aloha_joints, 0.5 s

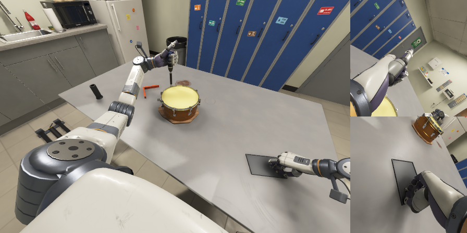R joints 77 61 -100 94 -64 45 120, 514 -253 -2, 0 0 -100, 26 97 0, 0, tips 18 40 105, 19 55 107, 7 45 63, -10 43 56, -22 42 51. L joints 49 37 1 53 119 -74 12, 670 369 317, -1 -100 10, -99 -1 -16, 0, tips 66 -95 80, 22 -36 67, 5 -33 65, -11 -31 64, -27 -37 69. Torso joints 609. Base. Head 32 48. Camera 117 43 559, 57 36 -74, 54 -84 0
[0.863, 0.646, 0.024, 0.926, 2.071, -1.300, 0.205, 0.00, 0.066, -0.095, 0.080, 0.022, -0.036, 0.067, 0.005, -0.033, 0.065, -0.011, -0.031, 0.064, -0.027, -0.037, 0.069, 1.349, 1.071, -1.742, 1.646, -1.121, 0.777, 2.102, 0.00, 0.018, 0.040, 0.105, 0.019, 0.055, 0.107, 0.007, 0.045, 0.063, -0.010, 0.043, 0.056, -0.022, 0.042, 0.051, 0.609, 0.000, 0.000, 0.000, 0.566, 0.831]

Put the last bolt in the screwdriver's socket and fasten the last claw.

[0.863, 0.648, 0.023, 0.929, 2.069, -1.299, 0.206, 0.00, 0.064, -0.096, 0.080, 0.022, -0.036, 0.064, 0.005, -0.037, 0.060, -0.011, -0.034, 0.058, -0.027, -0.038, 0.067, 1.369, 1.083, -1.739, 1.665, -1.130, 0.795, 2.125, 0.00, 0.020, 0.054, 0.097, 0.022, 0.042, 0.099, 0.007, 0.046, 0.063, -0.010, 0.043, 0.056, -0.022, 0.042, 0.051, 0.609, 0.000, 0.000, 0.000, 0.565, 0.831]
